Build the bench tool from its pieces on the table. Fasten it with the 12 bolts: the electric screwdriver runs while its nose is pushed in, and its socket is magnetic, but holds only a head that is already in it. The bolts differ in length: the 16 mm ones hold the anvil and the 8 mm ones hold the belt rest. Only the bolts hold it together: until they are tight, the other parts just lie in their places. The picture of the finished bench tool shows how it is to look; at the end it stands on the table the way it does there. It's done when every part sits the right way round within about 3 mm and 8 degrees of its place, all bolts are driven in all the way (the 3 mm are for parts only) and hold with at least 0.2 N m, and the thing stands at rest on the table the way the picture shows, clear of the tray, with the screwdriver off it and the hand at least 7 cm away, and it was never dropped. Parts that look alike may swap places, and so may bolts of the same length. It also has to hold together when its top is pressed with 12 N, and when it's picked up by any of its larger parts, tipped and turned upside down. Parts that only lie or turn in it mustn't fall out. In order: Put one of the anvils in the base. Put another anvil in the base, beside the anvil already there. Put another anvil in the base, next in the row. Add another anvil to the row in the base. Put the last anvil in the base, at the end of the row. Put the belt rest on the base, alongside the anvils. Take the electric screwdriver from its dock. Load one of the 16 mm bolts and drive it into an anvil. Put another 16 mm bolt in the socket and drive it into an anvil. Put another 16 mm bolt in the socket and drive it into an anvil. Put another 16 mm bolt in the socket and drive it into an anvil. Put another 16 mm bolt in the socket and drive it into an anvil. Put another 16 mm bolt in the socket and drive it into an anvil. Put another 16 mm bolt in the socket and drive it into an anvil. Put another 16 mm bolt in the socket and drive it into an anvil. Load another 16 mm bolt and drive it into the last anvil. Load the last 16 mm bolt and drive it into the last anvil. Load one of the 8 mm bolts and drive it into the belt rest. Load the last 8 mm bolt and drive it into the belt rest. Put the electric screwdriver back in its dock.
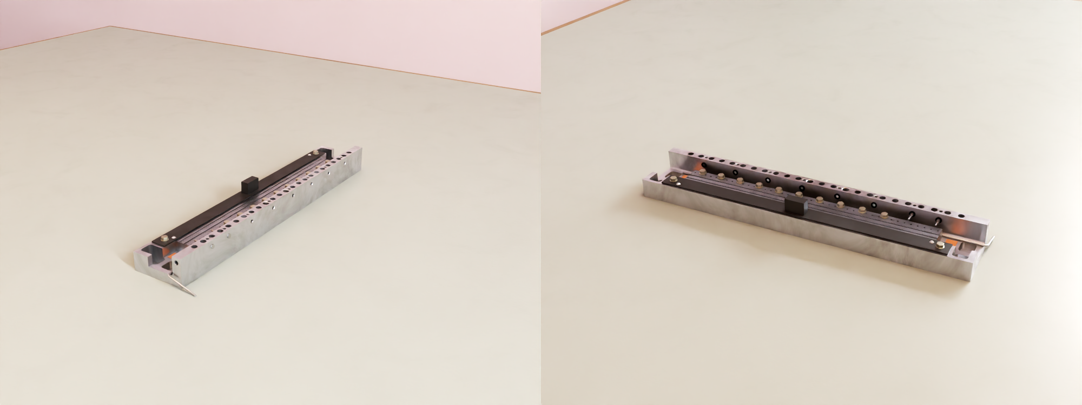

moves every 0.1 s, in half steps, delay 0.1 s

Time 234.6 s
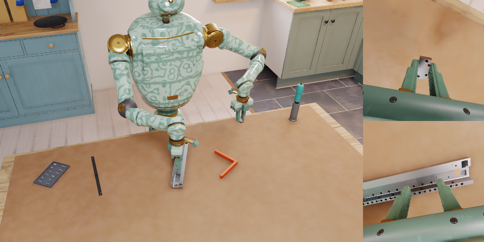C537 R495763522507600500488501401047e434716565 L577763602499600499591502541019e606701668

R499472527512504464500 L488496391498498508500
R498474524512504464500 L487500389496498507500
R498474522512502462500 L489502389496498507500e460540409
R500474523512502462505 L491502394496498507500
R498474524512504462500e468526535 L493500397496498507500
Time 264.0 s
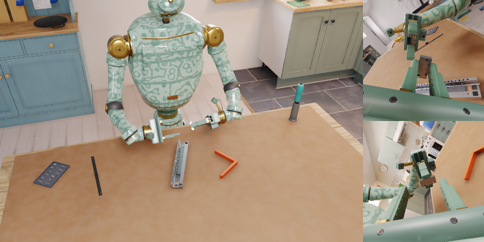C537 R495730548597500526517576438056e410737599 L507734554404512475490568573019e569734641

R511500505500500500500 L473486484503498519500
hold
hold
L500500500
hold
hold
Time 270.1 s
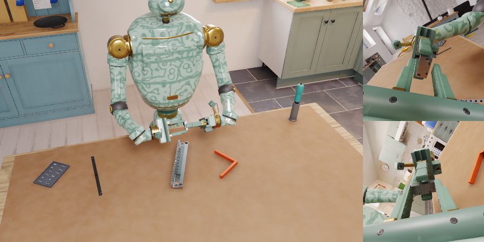C537 R502731551596498528519575437040e416738600 L502732551403500474481565574031e561737637

R477502494499500502500 L525496507
R476512483492500512500 L540500513508500494500
R480528466479500532500 L549508517525498486500
R490538454471498546500 L550516515539496477500
R496542447468496551500 L540524513549494472500e565470503
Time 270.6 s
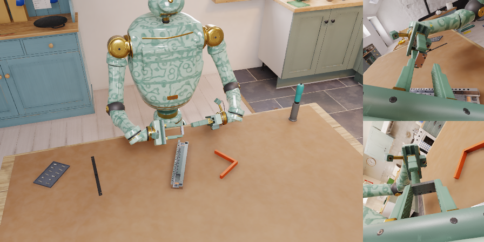C537 R497736545595516527508571430040e413736596 L511733554404511474484556581031e568734640

R496542447467494553500 L535526509552490468500
R495542449468492556500e511466435 L531524508552486468500
R497540451469490554500 L533522509553482467500
R495538451469490554500 L535522509553480467500
R491536448471488554500 L535522509548476467500
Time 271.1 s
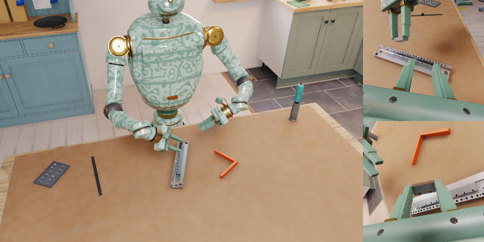C537 R497747531572566521485545412040e414727578 L521739556417550477483517597031e585724638

R491536448473486555500 L533520509547472465500
R491534450475486555500 L532520511545470464500
R491534448477484556500 L534520511540466465500
R491536450477484556500 L536520512538464465500e513468468
R492538452480484552500 L539520510537462462500
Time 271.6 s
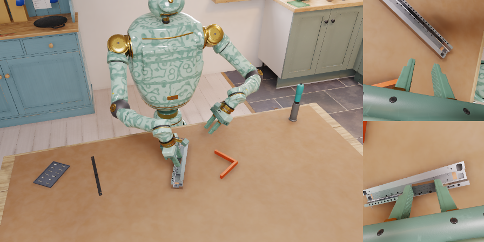C537 R494758517526596509483514402040e426714563 L530745559444581484455487589031e595713631

R495542464485488541500 L537518510533460461500
R499548479491492525500 L535518507529458460500
R500544492 L533516509526456459500
R500534500 L534512511522456458500
R501522502 L530508510516462463500
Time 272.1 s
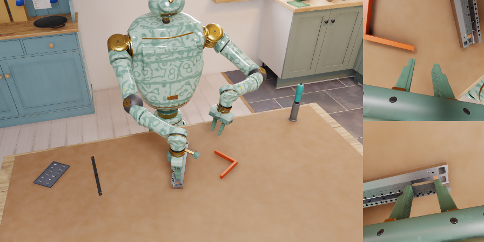C537 R493769509500600501489501401040e442706560 L540750561482598494420489560031e596705621

L525506509512470472500
R501502502500500500500 L515504506507482483500
R499498502 L505500503502492492500
hold
hold
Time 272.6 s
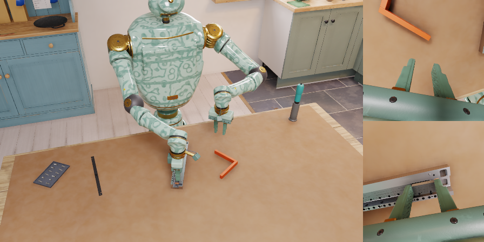C537 R493771509500600501489501401040e443706561 L545752563501600499410501543031e595700614

R499500502
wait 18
R499500502498502499500
R498502501
R498506501
R499506502
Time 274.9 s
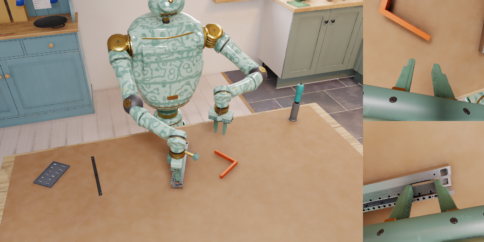C537 R493772510501600500488500401040e442707561 L545751563501600499410501543031e595700614

R499506502
R499506502
R499504502
R500504500
R500504500
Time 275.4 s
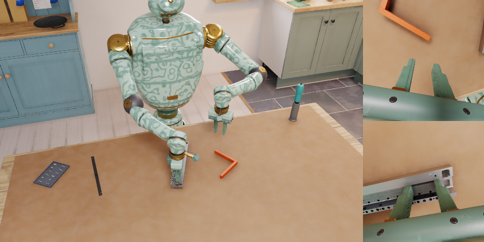C537 R493774510501600500488500401040e443708561 L545752563501600499410501543031e595700614

R501500502
hold
R500500500
hold
hold
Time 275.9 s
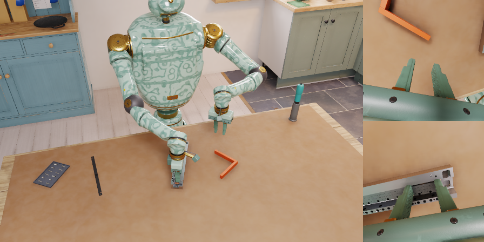C537 R493774510501600500488500401040e443708561 L545751563501600499410501543031e595700614

hold
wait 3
R499498502
R501496502
hold
R502498501499500498514
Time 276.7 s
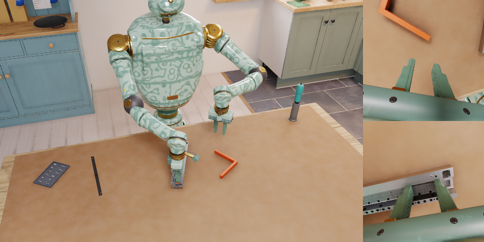C537 R493774510501600500488500401040e443708562 L545752563501600499410501543031e595700614

R500498500499500498503
R499498502500500500500
hold
hold
hold
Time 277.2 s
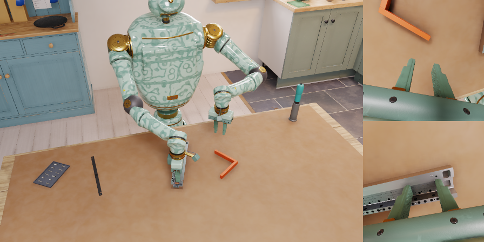C537 R493774510501600500488500401043e442708562 L545752563501600499410501543031e595700614

hold
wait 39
R500492500
R499474502
R493456502500506500500
R480444505500516500500
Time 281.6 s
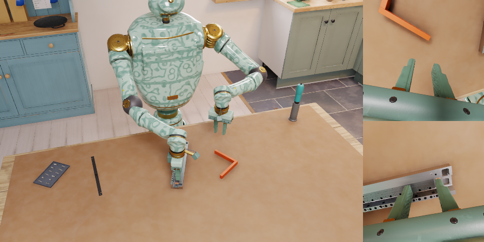C537 R493770510501600500488500401043e442708561 L545752563501600499410501543031e595700614

R461452508500530500500
R435478509502548501500
R419496509502560501500
R414502510502564501500
R416502511502566501500
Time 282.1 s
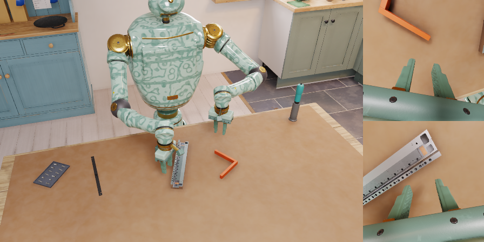C537 R478762512502600499450500413043e427713562 L545752563501600499410501543031e595700614

R417504507502566501500
R417506507502564501500
R419504509502564501500
R419500509502564501500
R419500509502564501500
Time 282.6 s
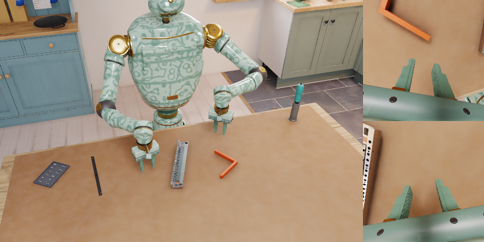C537 R456763514501600499409501458043e409717567 L545752563501600499410501543031e595700614

R419502509502564501500
R419502509502564501500
R421500510502564501500
R421500510502564501500
R421500510500562500500e449492528
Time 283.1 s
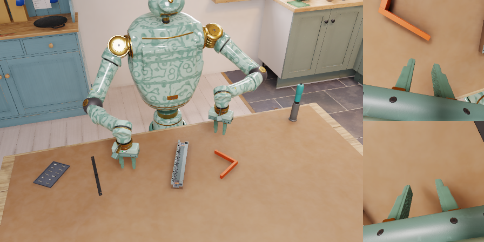C537 R434763517501600499401501517043e392716573 L545752563501600499410501543031e595700614

R421500510500562500500
R420500512500562500500
R419500509501564502500
R419498507502564501500
R419500507500564500500e459484528
